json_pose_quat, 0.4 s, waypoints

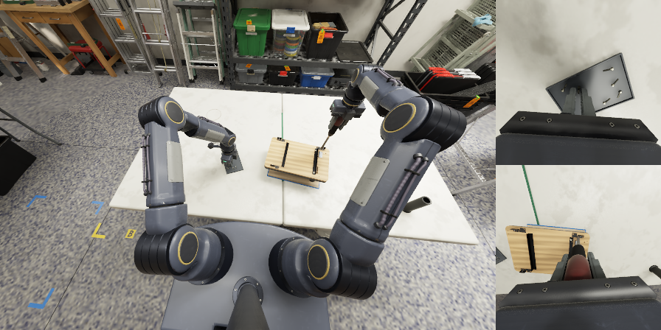R 605 -330 264, -1 1 -100, 0 -100 -1, 35. L 522 150 15, 0 0 -100, 99 -15 0, 9. Base. Camera 43 6 798, 52 5 -85, 10 -100 0
{"right": {"position": [0.605, -0.330, 0.264], "rotation": [0.003, -1.000, 0.002, 0.004], "gripper": 0.035}, "left": {"position": [0.522, 0.150, 0.015], "rotation": [0.000, -0.760, -0.650, 0.001], "gripper": 0.009}, "base": [0.000, 0.000, 0.000]}

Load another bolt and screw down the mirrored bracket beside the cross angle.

{"right": {"position": [0.605, -0.330, 0.262], "rotation": [0.004, -1.000, 0.002, 0.007], "gripper": 0.000}, "left": {"position": [0.522, 0.150, 0.014], "rotation": [0.000, -0.757, -0.654, 0.001], "gripper": 0.010}}
